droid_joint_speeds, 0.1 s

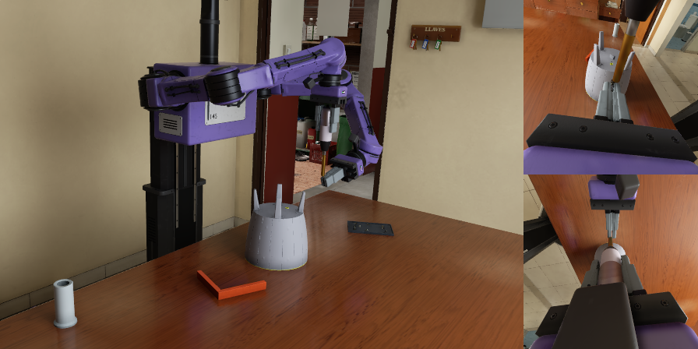R joints 98 9 102 77 47 132 110, 497 31 362, 0 -1 -100, 100 2 0, 35. L joints 98 38 50 86 28 -61 77, 503 44 198, -16 -93 -33, -98 17 0, 3. Torso joints 784. Base. Camera 1288 -1297 619, -59 77 -26, 79 62 4

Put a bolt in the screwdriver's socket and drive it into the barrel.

[-0.02, 0.00, 0.00, 0.01, -0.01, -0.01, 0.02, 0.73, -0.01, 0.02, 0.01, 0.02, 0.00, 0.01, -0.03, 0.94, 0.000, 0.000, 0.000, 0.00]
